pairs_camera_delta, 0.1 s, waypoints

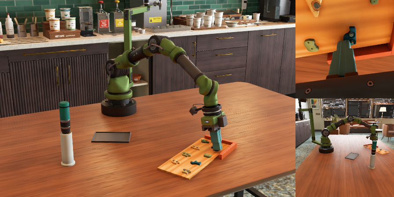R 252 174 1372, 17 97 17, 59 -24 77, 0. Camera 605, 0 -95 -30

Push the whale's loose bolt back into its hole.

position x=+3 y=+0 z=+4 rotation rx=-0.1 ry=-0.6 rz=+0.2 grip=+1
